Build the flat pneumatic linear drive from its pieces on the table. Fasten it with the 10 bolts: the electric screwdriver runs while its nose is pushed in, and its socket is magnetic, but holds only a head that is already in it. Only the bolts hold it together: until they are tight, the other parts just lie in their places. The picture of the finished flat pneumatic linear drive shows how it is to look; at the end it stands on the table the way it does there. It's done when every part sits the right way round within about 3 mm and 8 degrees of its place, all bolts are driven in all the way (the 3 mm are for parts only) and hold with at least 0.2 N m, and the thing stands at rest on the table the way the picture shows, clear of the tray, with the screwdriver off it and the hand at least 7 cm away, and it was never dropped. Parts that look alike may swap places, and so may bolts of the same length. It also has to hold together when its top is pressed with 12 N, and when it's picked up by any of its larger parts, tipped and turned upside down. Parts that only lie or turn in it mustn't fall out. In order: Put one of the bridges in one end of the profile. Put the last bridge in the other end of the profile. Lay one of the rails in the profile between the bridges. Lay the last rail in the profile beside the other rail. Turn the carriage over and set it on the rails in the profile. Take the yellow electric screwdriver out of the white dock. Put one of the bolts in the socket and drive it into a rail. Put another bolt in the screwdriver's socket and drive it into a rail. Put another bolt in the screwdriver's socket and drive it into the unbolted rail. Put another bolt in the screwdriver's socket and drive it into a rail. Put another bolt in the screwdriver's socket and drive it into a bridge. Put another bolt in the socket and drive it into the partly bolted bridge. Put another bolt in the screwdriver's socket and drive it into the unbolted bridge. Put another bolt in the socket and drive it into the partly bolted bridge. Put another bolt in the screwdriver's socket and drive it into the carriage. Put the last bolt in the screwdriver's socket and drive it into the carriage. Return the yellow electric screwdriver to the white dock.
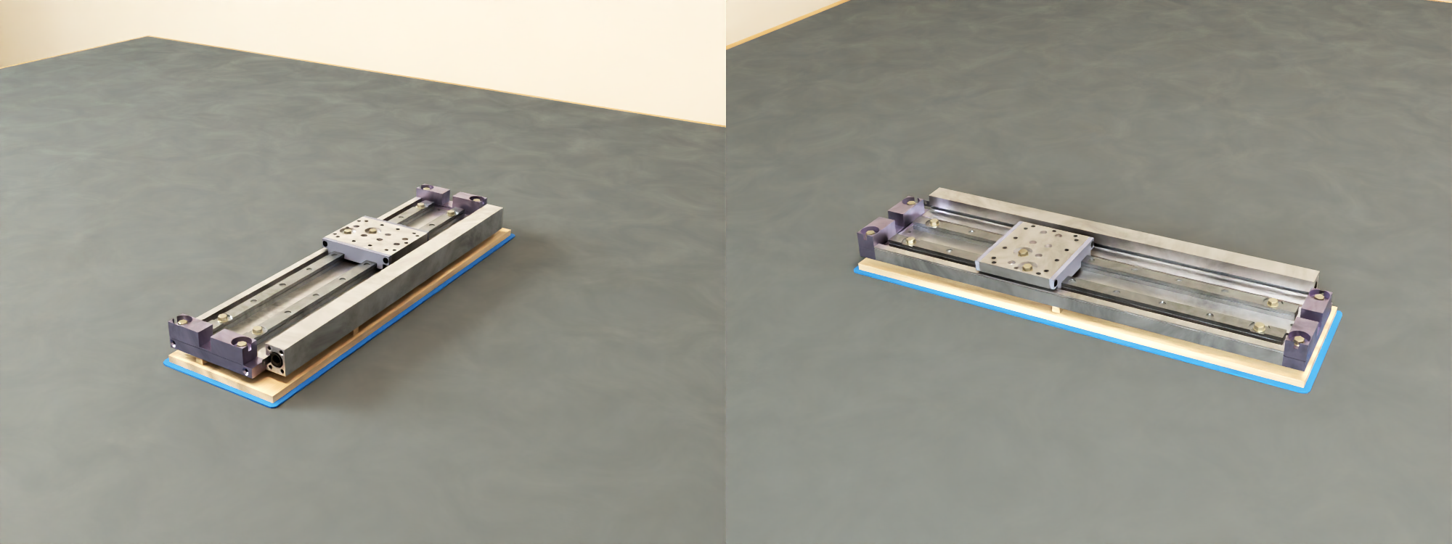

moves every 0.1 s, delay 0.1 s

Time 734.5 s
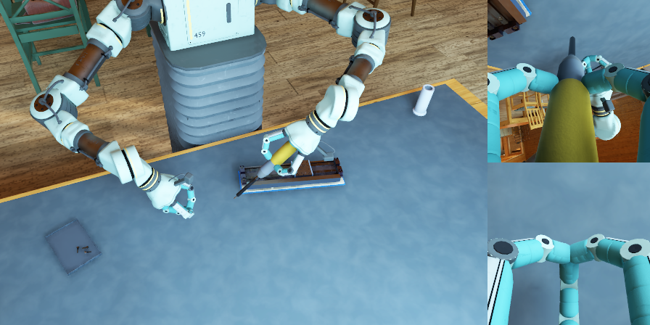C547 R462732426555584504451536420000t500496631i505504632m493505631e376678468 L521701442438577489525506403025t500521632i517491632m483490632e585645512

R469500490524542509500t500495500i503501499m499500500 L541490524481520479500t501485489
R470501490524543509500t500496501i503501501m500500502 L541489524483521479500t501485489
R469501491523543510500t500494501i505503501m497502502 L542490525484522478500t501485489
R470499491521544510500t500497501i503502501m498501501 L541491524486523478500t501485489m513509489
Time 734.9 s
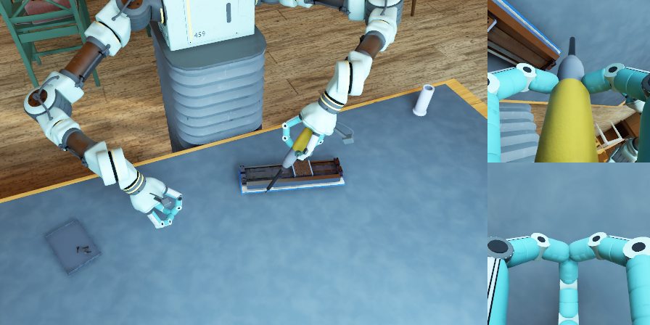C547 R451733422547588504416546470001t500492632i507504632m492505632e372675469 L536698450456588483498480402025t500521632i517491632m483490632e593635522

R470498490520545510500t500496500i504502500m497502500 L541492523487524477500t501485489
R469499490519546509500t500498500i502501500m499501500 L541491522489524477500t501485489
R469499489518546509500t500497500i502501500m498501500 L540491523490524477500t501485489
R469500490517546509500m498501500 L539492523492524477500t501485489e507478522
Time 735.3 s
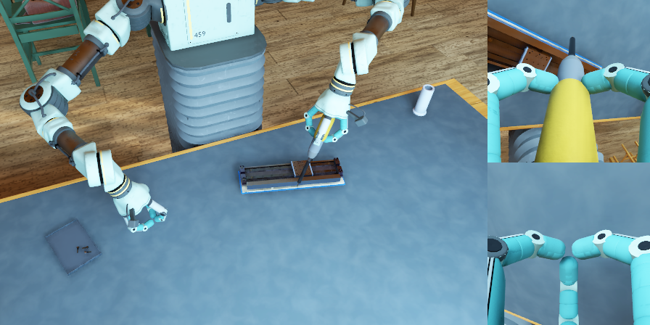C547 R439733418538592502412536531009t500487632i511506633m489506632e370673469 L552696458476595478462470412025t500521632i517491632m483490632e599627531

R469499490516546509500t500498500i502501500m498501500 L538493523493524477500t501485489i481515482
R469499491515547509500m498501500 L538493522495524477500t501485489
R469499491514547509500t500498500i502501500m498501500 L534497520497521479500t501485489
R469499491512548508500 L527502517498517482500t501485489
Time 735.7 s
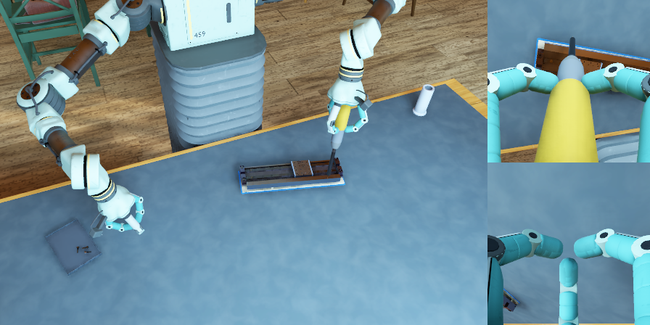C547 R427733414529596502444516581013t500485632i513507633m487507632e369672470 L567694466496596473430479432025t500521632i517491632m483490632e602620541

R468500490511548508500t500498500i502501500m498501500 L518506512499511488500t501485489
R467500489510548508500 L510508508500507493500t501485489
R468501490510548508500t500498500i502501500m498501500e504503498 L505505504500503497500t501485489
R468501490509549508500 L502502502t501485489
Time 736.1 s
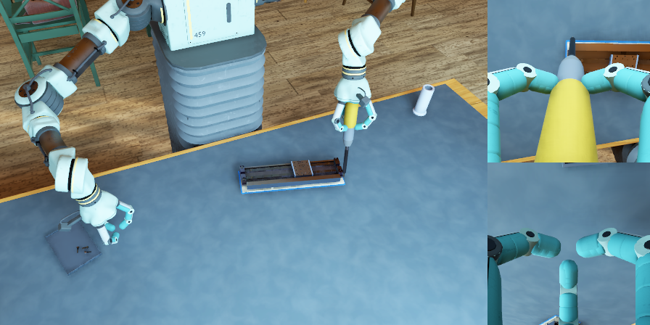C547 R415734410521598501500499600018t500483633i515508633m485508633e368671470 L573697470507596472419489442025t500521632i517491632m483490632e603618545

R469501491507549508500i502501500 Lt501485489
R469500491506549508500t500499500m499501500 Lt501485489
R470499491504549508500t500498500m498501500 Lt501485489
R470500490504549508500i501501500 Lt501485489
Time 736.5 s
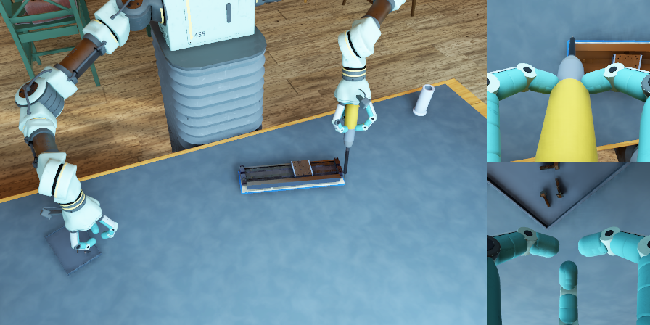C547 R403735406512599500558493581021t500481632i517509633m484509633e368671471 L574697470507596472419489443025t500521632i517491632m483490632e603618545

R471500490503547507500i501501500 Lt501485489
R473500491502543507500t500499500i501501500 Lt501485489
R479500494501534506500 Lt501485489
R486499497500524504500 Lt501485489
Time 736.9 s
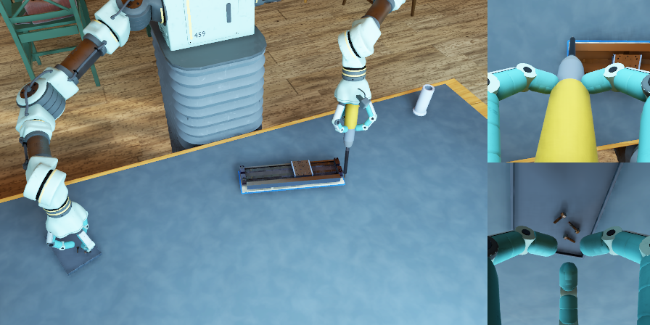C547 R392735402503600500594497535024t500480632i518510633m482510633e369671470 L574697469507596472419489443025t500521632i517491632m483490632e603618545

R493499499500513502500 Lt501485489
Lt501485489
Lt501485489
R500498501 Lt501485489
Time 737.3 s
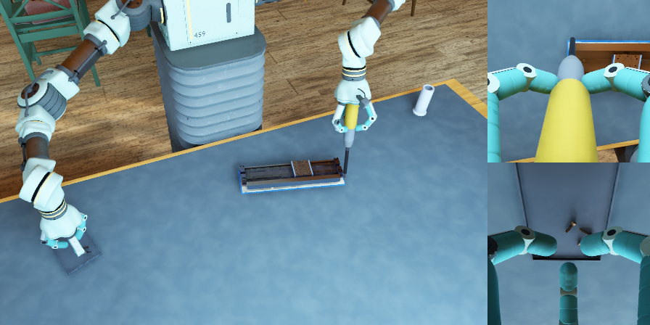C547 R390736401500600500598500520025t500479632i518510633m482510633e370671469 L574697470507596472419489443025t500521632i517491632m483490632e603618545

Lt501485489
Lt501485489
Lt501485489
Lt501485489
Lt501485489
Lt501485489
Lt501485489
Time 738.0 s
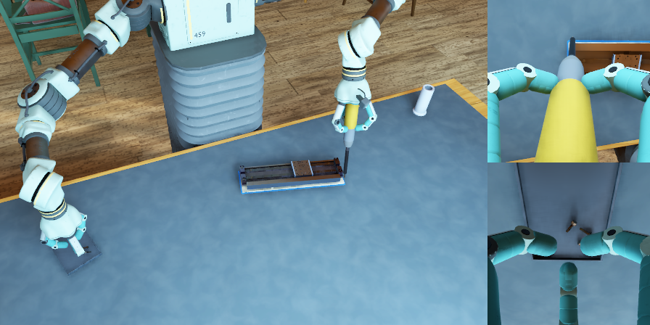C547 R390736401500600500598500520025t500479632i518510633m482510633e370671469 L574697469507596472419489443025t500521632i517491632m483490632e603618545

Lt501485489
Lt501485489
Lt501485489
Lt501485489
Lt501485489
Li481514483
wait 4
Lm514509489
hold
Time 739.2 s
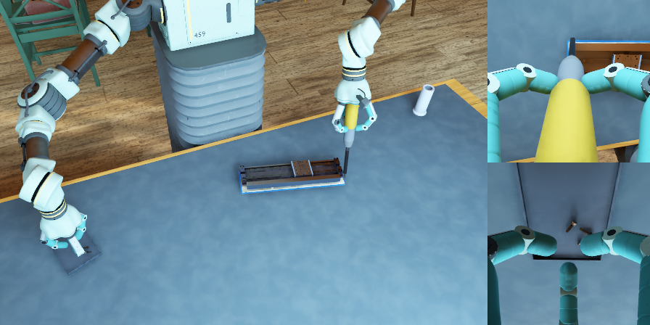C547 R390736401500600500598500520025t500479632i518510633m482510633e370671469 L574697470507596472419489443025t500521632i517491632m483490632e603618545

hold
hold
hold
hold
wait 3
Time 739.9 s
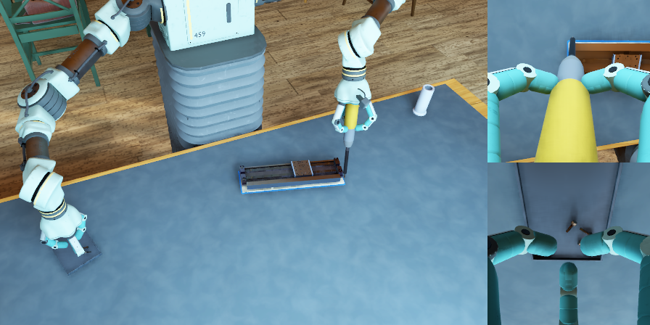C547 R390736401500600500598500520025t500479632i518510633m482510633e370671469 L574697470507596472419489443025t500521632i517491632m483490632e603618545

hold
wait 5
L499498504
L498498511
L498498522
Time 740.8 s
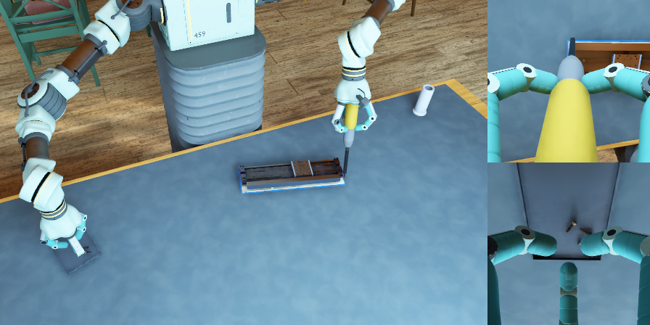C547 R390736401500600500598500520025t500479632i518510633m482510633e370671469 L574697470507596472419489443025t500521632i517491632m483490632e603618545

R500498502 L497498536
L497500545e513508531
L496503547
L497505540500499500500
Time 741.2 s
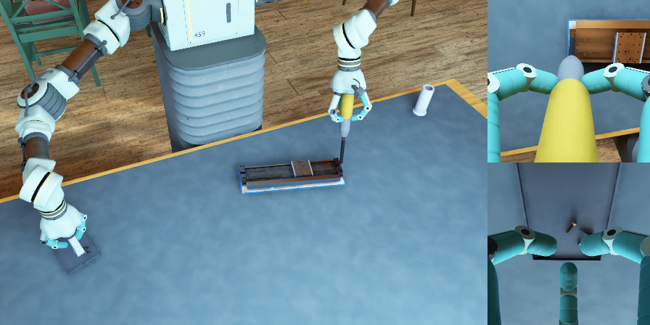C547 R390736401500600500598500520025t500479632i518510633m482510633e370671469 L573698482507596472419489443025t500521632i517491632m483490632e606619553

L497508526
L498507513
L499505504
L499503501
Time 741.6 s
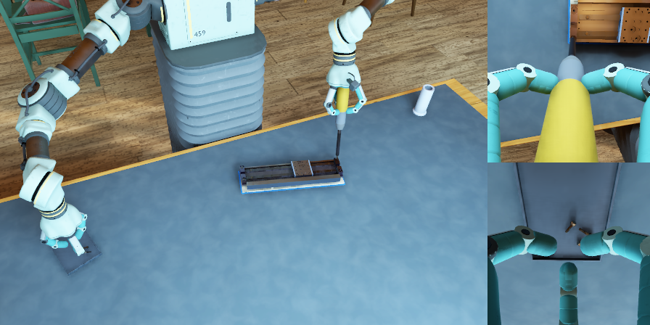C547 R390736401500600500598500520025t500479632i518510633m482510633e370671469 L572701491507596472419489442025t500521632i517491632m483490632e609623560

L500500501
hold
hold
hold
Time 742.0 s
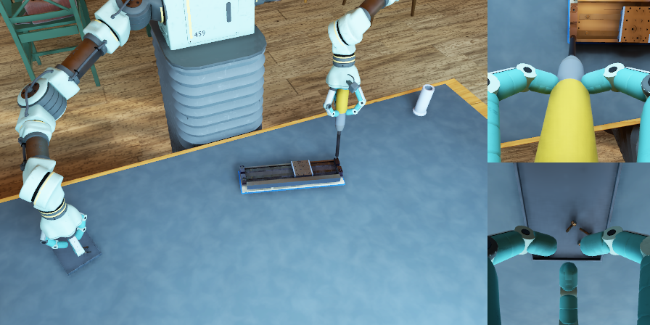C547 R390736401500600500598500520025t500479632i518510633m482510633e370671469 L572702491507596472419489442025t500521632i517491632m483490632e609623560

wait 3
L500499500
hold
L501500501
hold
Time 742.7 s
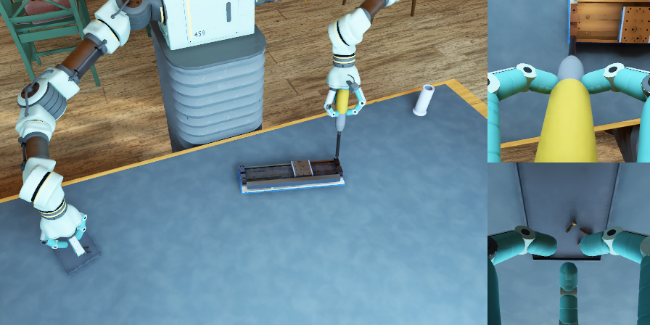C547 R390736401500600500598500520025t500479632i518510633m482510633e370671469 L572702491507596472419489442025t500521632i517491632m483490632e609623560

L501499502
L500499502
L498499502500500499500
hold
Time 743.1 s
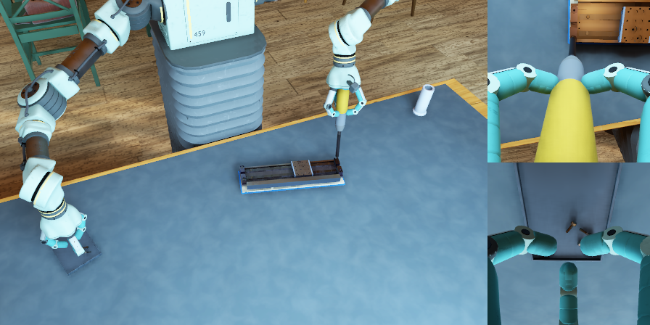C547 R390736401500600500598500520025t500479632i518510633m482510633e370671469 L572702491507596472419489442025t500521632i517491632m483490632e610624560

hold
L500498502500500500500
L501498502
L502499502
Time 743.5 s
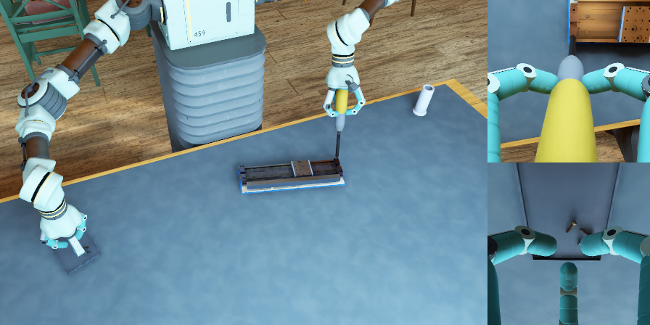C547 R390736401500600500598500520025t500479632i518510633m482510633e370671469 L571702491508596472419490442025t500521632i517491632m483490632e609623560

L501498502
hold
L499498502
L499499502
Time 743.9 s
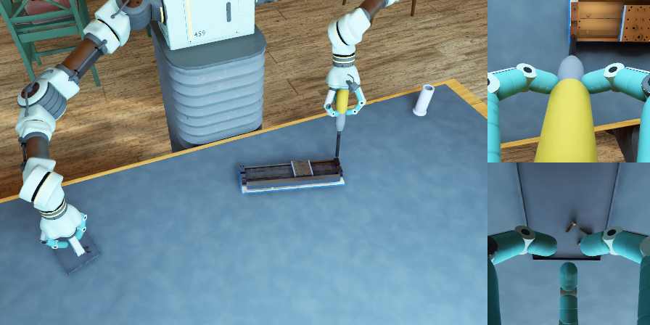C547 R390736401500600500598500520025t500479632i518510633m482510633e370671469 L572702491508596472419489442025t500521632i517491632m483490632e610624560

hold
L500498499502500500500
L501497494506500501500
L502496488509500501500
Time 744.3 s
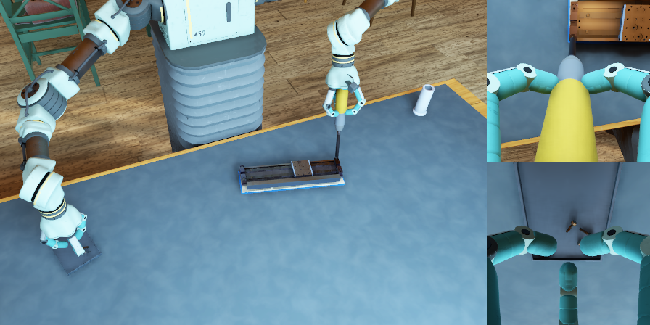C547 R390736401500600500598500520025t500479632i518510633m482510633e370671469 L572702491508596472419490442025t500521632i517491632m483490632e610624560

L501496485511500501500
L501496484511500501500
L501497485511500501500
L502498485511500501500
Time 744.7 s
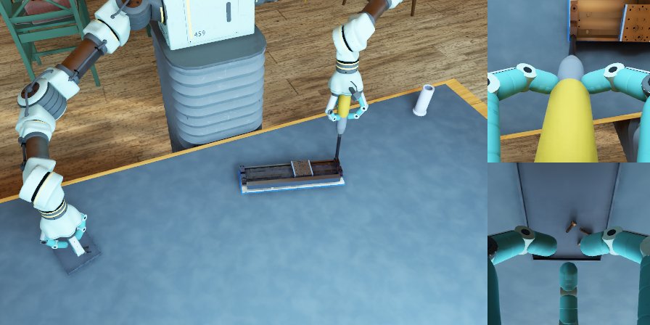C547 R390736401500600500598500520025t500479632i518510633m482510633e370671469 L572702487506599484419496441025t500521632i517491632m483490632e606621551

L502499485511500501500
L502499488508500501500
L501499493
L500498499501500500500
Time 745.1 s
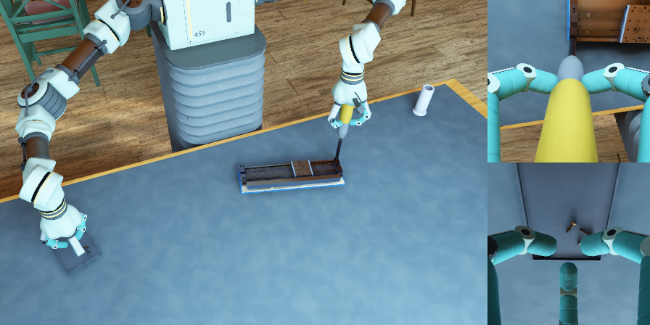C547 R390736401500600500598500520025t500479632i518510633m482510633e370671469 L573702481505600498419502441025t500521632i517491632m483490632e602619541

hold
L500498502
hold
hold
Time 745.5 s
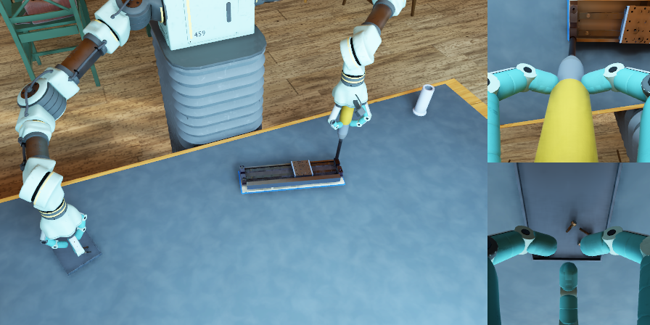C547 R390736401500600500598500520025t500479632i518510633m482510633e370671469 L573702481505600499419503441025t500521632i517491632m483490632e601619540

Le513551504
hold
hold
hold
